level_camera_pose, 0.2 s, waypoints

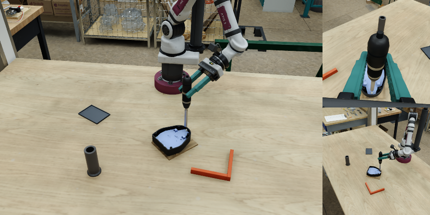R 82 577 864, -75 47 -47, -53 0 85, 31. Camera 795, 0 60 80, 100 0 0
R520644466425547453447500585031

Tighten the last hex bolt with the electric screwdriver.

R520644466425546453447500585000
